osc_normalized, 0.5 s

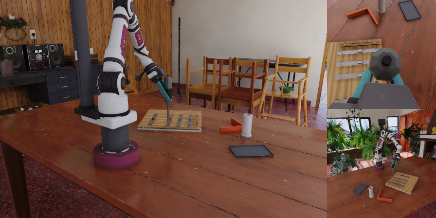R 372 38 162, 19 -51 -84, -94 -34 -1, 34. Camera -596 -710 457, 75 60 -28, 63 -78 -1

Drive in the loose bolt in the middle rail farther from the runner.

[-0.006, 0.008, -0.046, 0.000, 0.000, 0.000, 0.50]
